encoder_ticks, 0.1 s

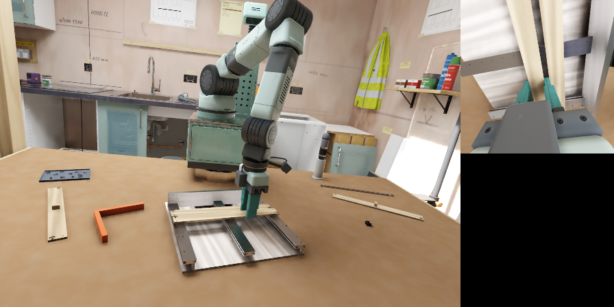R joints -35 54 -24 117 60 22 36, 395 80 811, 0 0 -100, -96 -29 0, 29. Camera 1062 -43 1160, -96 8 -27, 5 99 11
1651,2661,1780,3382,2728,2296,2456,29

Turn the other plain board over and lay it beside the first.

1652,2663,1781,3382,2730,2294,2455,0
